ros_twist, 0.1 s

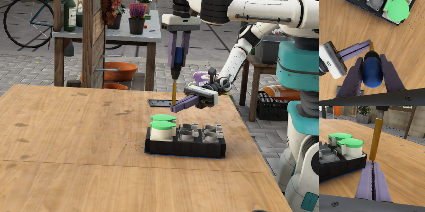R 476 -15 842, 60 78 -18, 79 -61 0, 3. L 481 -5 1007, 5 -5 -100, 78 62 1, 36. Base. Camera 337 1789 1363, 10 -96 -27, -99 -12 6

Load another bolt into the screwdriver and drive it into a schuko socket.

right_twist: {linear: {x: -0.001, y: -0.004, z: -0.002}, angular: {x: 0.00, y: 0.00, z: 0.00}}
right_gripper: {position: 0.000}
left_twist: {linear: {x: 0.000, y: 0.000, z: 0.000}, angular: {x: 0.00, y: 0.00, z: 0.00}}
left_gripper: {position: 0.026}
cmd_vel: {linear: {x: 0.000, y: 0.000}, angular: {z: 0.00}}
